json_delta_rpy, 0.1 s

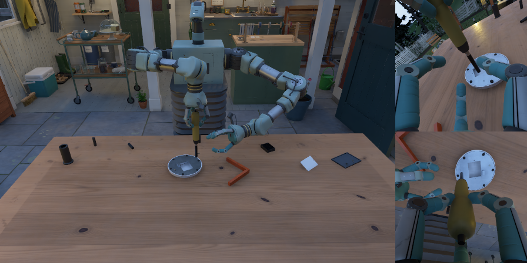R 535 -13 992, -2 0 -100, -25 -97 0, 23, tips 0 -19 145, 18 10 145, -17 9 145. L 523 60 894, 37 -92 -8, -93 -37 -3, 58, tips 0 37 147, 32 -18 146, -32 -18 147. Base. Camera 1535 0 1545, -86 -1 -51, 0 100 -1

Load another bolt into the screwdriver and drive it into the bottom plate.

{"right": {"position": {"x": -1.6, "y": -4.2, "z": 4.2}, "grip": 0.06}, "left": {"position": {"x": -0.3, "y": 0.7, "z": -0.3}, "rotation": {"roll": 1.8, "pitch": -0.2, "yaw": 0.6}, "grip": 0.41}}
